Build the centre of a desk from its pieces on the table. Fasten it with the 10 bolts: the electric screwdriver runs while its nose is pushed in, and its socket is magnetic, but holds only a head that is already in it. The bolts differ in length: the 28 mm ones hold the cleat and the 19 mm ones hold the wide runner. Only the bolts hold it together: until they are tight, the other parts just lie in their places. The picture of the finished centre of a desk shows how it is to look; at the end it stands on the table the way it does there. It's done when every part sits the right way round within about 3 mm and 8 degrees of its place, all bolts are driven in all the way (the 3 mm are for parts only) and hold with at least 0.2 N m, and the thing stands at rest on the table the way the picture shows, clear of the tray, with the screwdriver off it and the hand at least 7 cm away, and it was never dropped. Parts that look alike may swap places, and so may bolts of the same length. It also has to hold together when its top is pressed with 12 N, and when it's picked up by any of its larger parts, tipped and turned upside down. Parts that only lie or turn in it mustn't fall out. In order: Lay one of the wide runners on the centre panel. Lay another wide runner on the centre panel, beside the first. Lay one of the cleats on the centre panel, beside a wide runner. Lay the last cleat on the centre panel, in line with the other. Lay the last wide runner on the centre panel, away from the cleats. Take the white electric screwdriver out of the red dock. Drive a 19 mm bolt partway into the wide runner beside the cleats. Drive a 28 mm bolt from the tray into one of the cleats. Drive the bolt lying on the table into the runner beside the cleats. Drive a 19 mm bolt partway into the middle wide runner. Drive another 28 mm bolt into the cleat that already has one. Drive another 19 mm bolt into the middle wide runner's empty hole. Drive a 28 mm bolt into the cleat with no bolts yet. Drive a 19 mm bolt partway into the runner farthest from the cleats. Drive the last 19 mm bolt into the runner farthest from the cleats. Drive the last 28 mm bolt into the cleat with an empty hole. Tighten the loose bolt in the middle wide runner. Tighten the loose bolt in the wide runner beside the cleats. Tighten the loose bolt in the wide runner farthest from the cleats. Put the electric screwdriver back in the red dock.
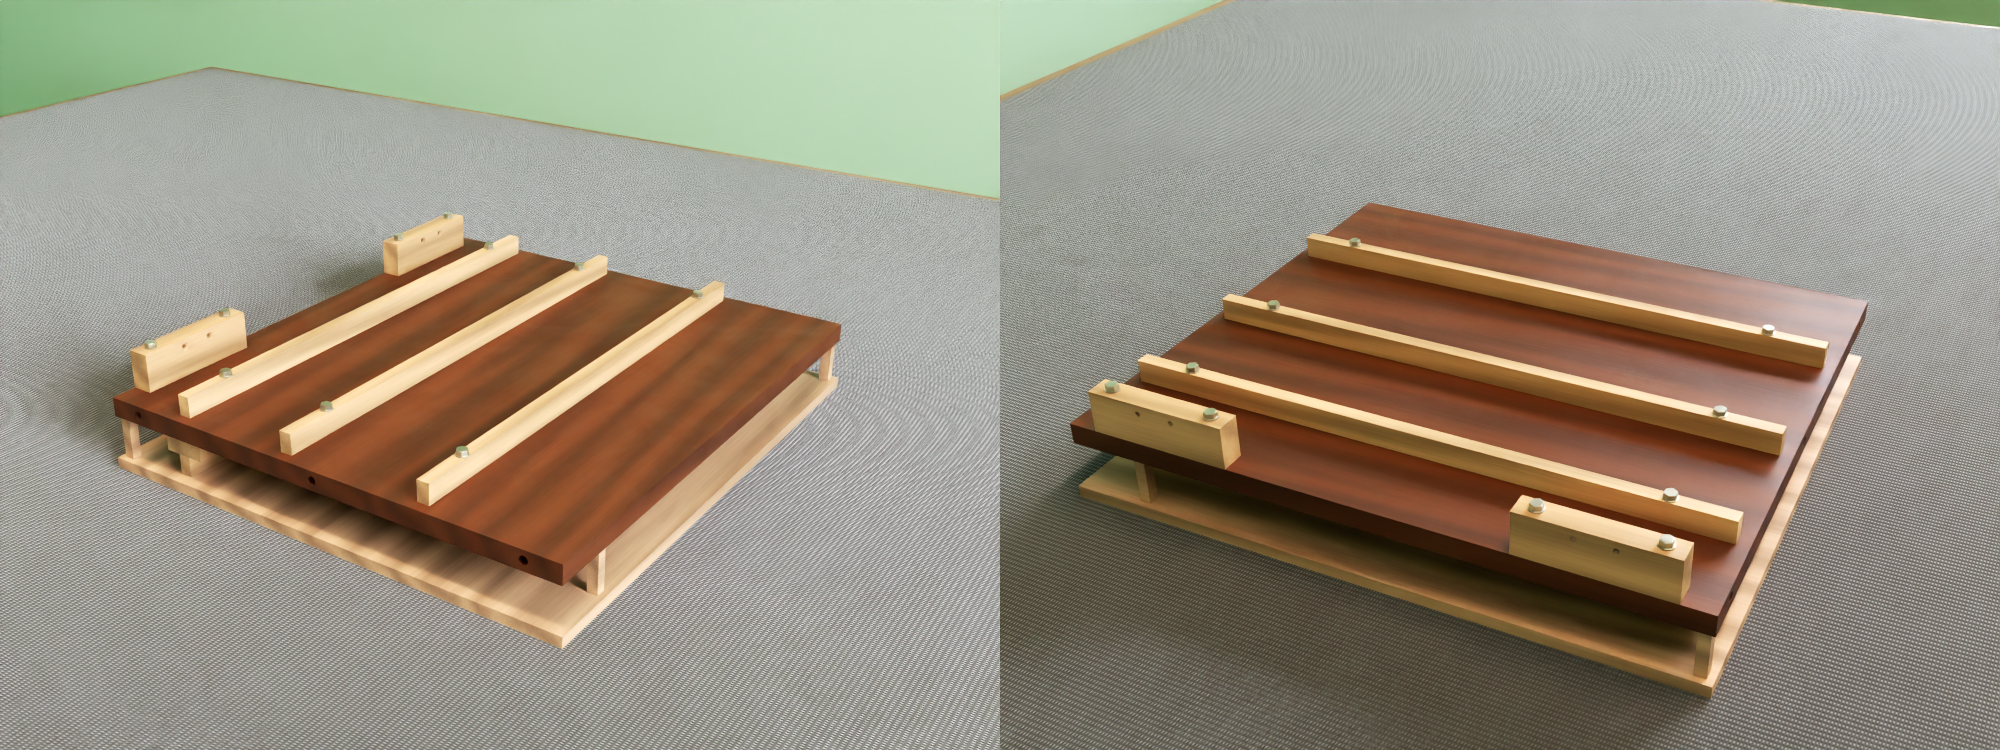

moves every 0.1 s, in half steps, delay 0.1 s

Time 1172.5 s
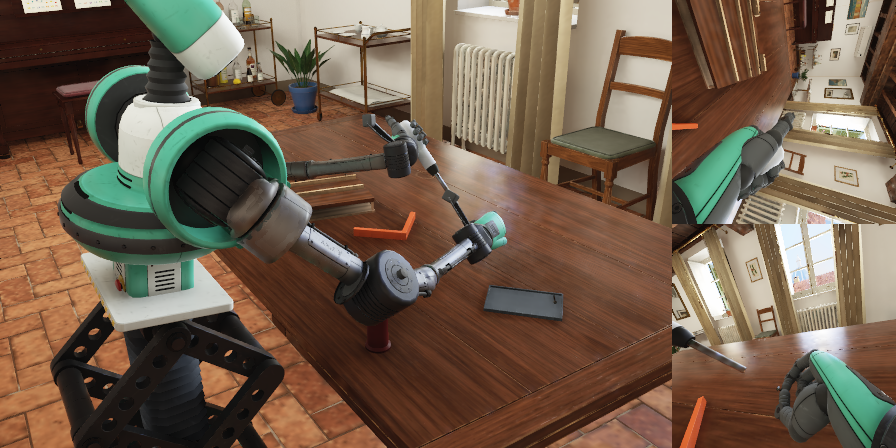C524 R567661591476554580587475543000t518542605i519554606m506545562r490543556l478542551e508629475 L544607632565461565539443427000t569406579i521466576m505472565r489473561l474469567e444623598

R496494524510486495500 L504506495
R498496512506492496500 L510508491
R499498504 L511514487
L511514487
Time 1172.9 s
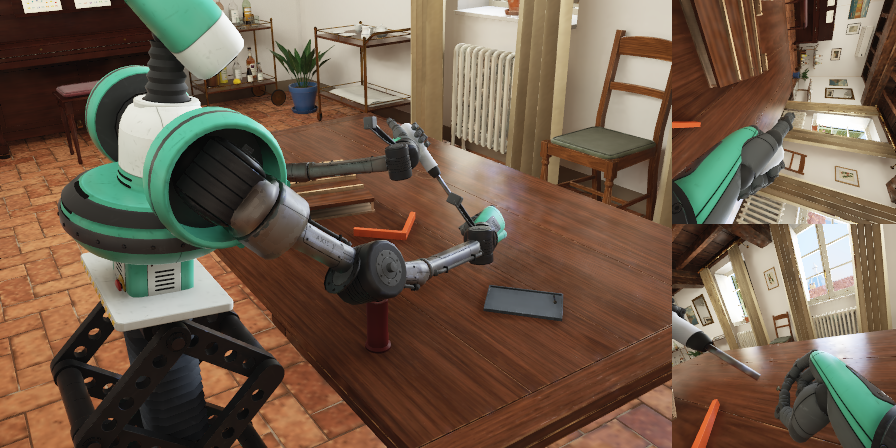C524 R566660597469549581581468550000t518541605i519554606m506545562r490543556l478542551e505629487 L545609631565461565539443427000t569406579i521466576m505472565r489473561l474469567e446623596

Rt502512492 L508510490
L504504495
hold
hold
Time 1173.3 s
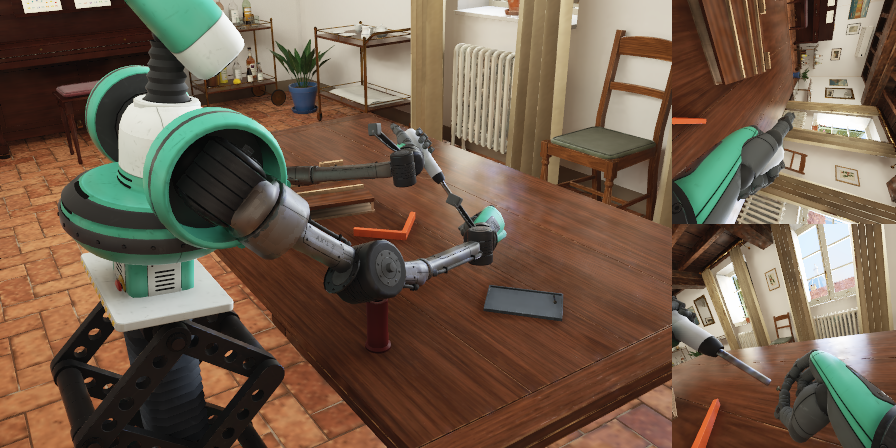C524 R566660597469549581581468550000t518541605i519554606m506545562r490543556l478542551e505629487 L547611629565461565539443427000t569406579i521466576m505472565r489473561l474469567e447624594

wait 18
Rt502512493
hold
hold
Ri503487490
hold
hold
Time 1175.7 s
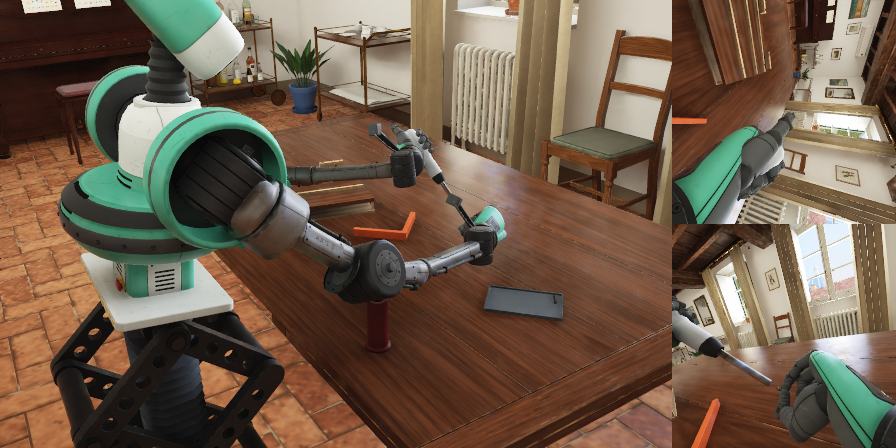C524 R566660597469549581581468550000t518541605i519554606m506545562r490543556l478542551e505629487 L547611629565461565539443427000t569406579i521466576m505472565r489473561l474469567e447624594

hold
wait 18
R497494501503496499500
R495490502506494496500
R494490504506494496500
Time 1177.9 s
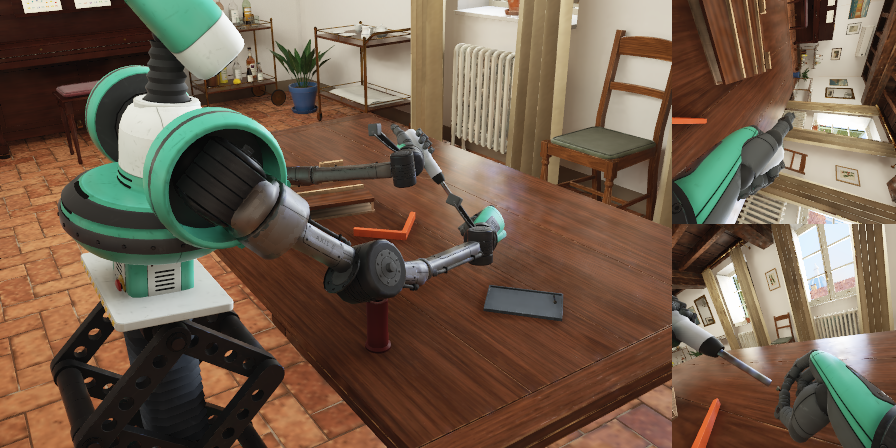C524 R566660597469549581580468551000t518541605i519554606m506545562r490543556l478542551e505629487 L547611629565461565539443427000t569406579i521466576m505472565r489473561l474469567e447624594

R495490502506494496500
R493490502
R494494500t501512493
R497496501
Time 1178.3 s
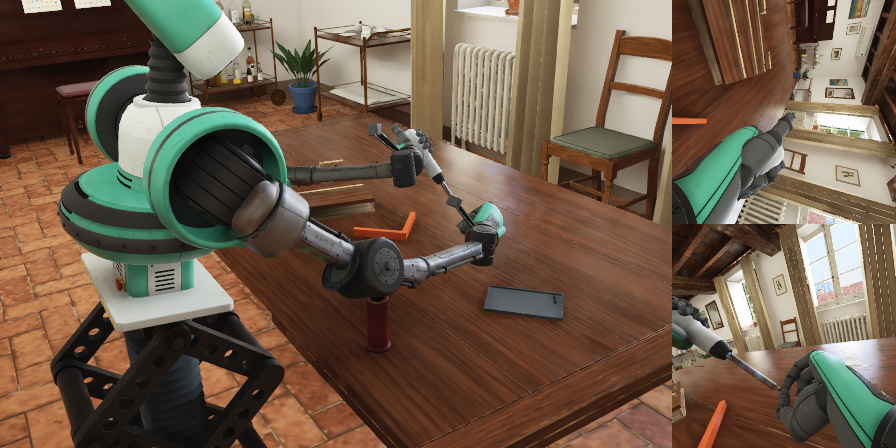C524 R565658597467547582577463552000t518541605i519554606m506545562r490543556l478542551e505629489 L547611629565461565539443427000t569406579i521466576m505472565r489473561l474469567e447624594

R504496501
R501498503
R497502503
R496500499
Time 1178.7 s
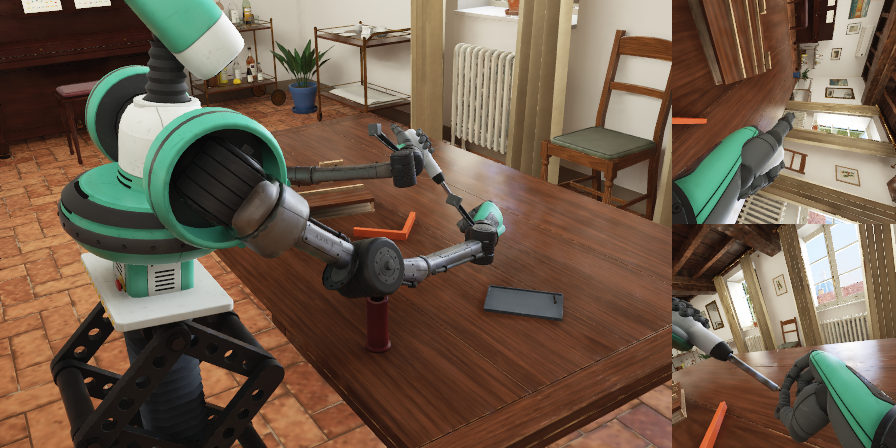C524 R565658598467547582577463552000t518541605i519554606m506545562r490543556l478542551e505628489 L547611629565461565539443427000t569406579i521466576m505472565r489473561l474469567e447624594

R499496497
R500494500
R501496503
R497498501
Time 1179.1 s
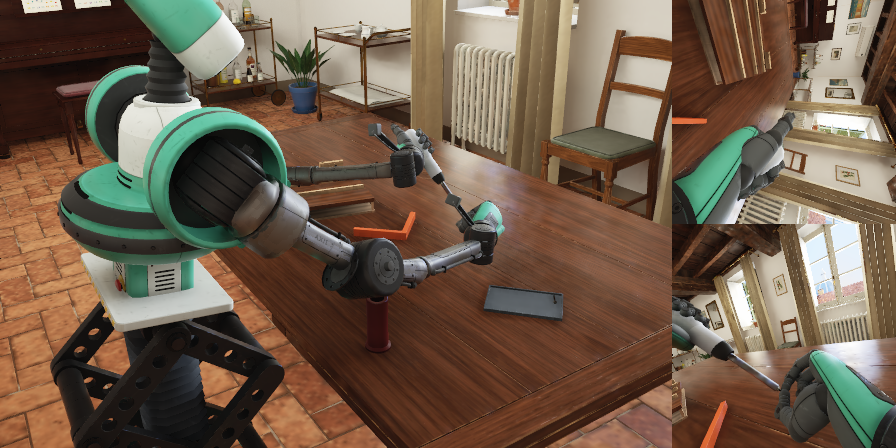C524 R565658598467547582577463552000t518541605i519554606m506545562r490543556l478542551e505629489 L547611629565461565538443427000t569406579i521466576m505472565r489473561l474469567e447624594

R496500499
R497498497
R501496498
R499498502
